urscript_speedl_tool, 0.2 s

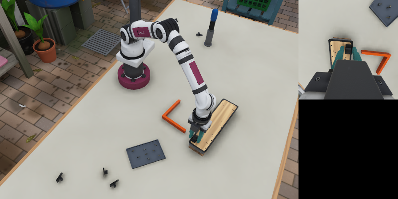R 197 942 560, -1 100 0, -78 -1 63, 27. Camera 1764, 0 78 63, 100 -1 0

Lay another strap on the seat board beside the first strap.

speedl(in_tool([0.000, 0.000, -0.002, 0.00, 0.00, 0.00]), a=5)
rq_move(169)
